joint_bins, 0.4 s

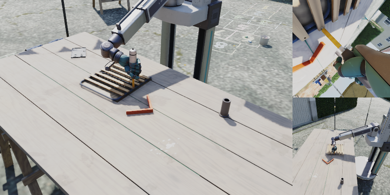R joints -9 71 203 72 -86 150, 678 315 128, 42 90 -14, -88 36 -32, 0, tips 36 65 102, 19 31 73, 6 29 74, -9 26 69, -21 27 70. Torso joints 691. Base. Camera 1573 1208 853, -61 -56 -56, -69 73 1

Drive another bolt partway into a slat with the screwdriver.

129 128 128 128 127 128 0 128 128 128 128 128 128 127 127 127 128 128 128 128 128 128 128 128 128 128
